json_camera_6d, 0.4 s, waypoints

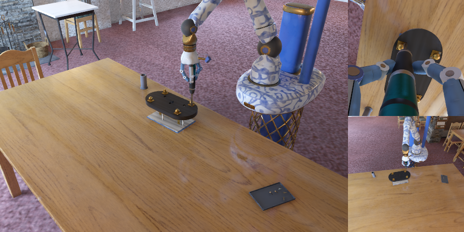R 80 -176 1533, 5 84 54, -84 33 -43, 21, tips 0 -25 145, 16 8 145, -12 5 146. Base. Camera 933, 0 -84 -54
{"arm": {"position": [0.080, -0.176, 1.533], "rotation": [0.542, 0.427, -0.724, -0.839, 0.330, -0.433], "gripper": 0.021, "thumb": [0.000, -0.025, 0.145], "index": [0.016, 0.008, 0.145], "middle": [-0.012, 0.005, 0.146]}, "base": [0.000, 0.000, 0.000]}

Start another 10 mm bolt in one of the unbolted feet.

{"arm": {"position": [0.081, -0.177, 1.532], "rotation": [0.543, 0.436, -0.717, -0.839, 0.302, -0.452], "gripper": 0.006, "thumb": [0.002, 0.007, 0.126], "index": [-0.014, -0.020, 0.116], "middle": [0.009, -0.009, 0.130]}, "base": [0.000, 0.000, 0.000]}
